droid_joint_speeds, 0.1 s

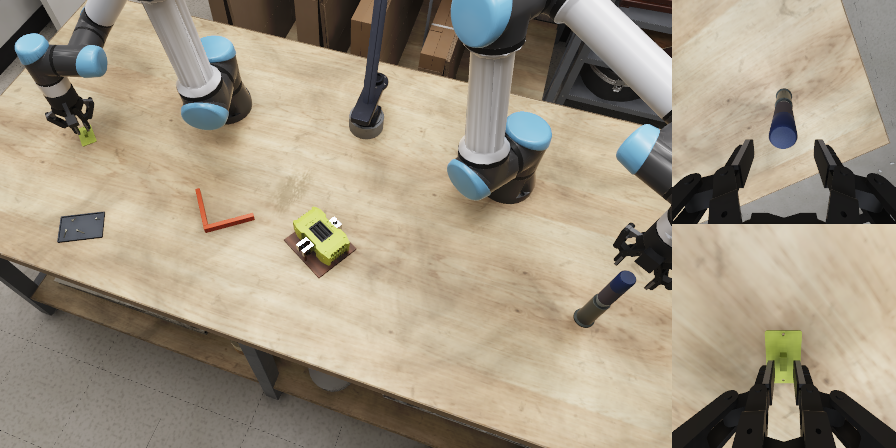R joints -73 5 135 140 90 59, 301 -758 46, 0 0 -100, 74 -68 0, 20. L joints -56 -12 113 100 90 -86, 392 670 266, 0 0 -100, 50 87 0, 62. Camera 1011 281 1221, -47 -18 -86, -34 94 -1

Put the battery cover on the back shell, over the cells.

[0.00, 0.11, 0.04, 0.15, 0.00, 0.00, 0.77, 0.00, 0.00, 0.00, 0.00, 0.00, 0.00, 0.27]
